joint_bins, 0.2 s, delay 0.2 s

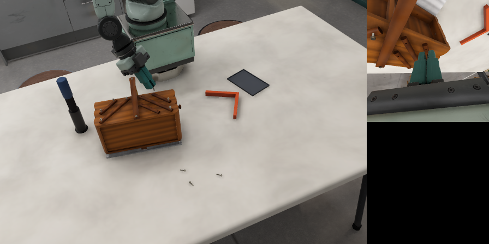R joints 52 26 19 138 60 22 -123, 333 -140 199, 33 33 -88, -53 84 11, 6. Camera 1240 -337 920, -67 22 -70, 39 92 -8

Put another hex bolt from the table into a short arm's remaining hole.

131 131 132 129 134 123 121 0
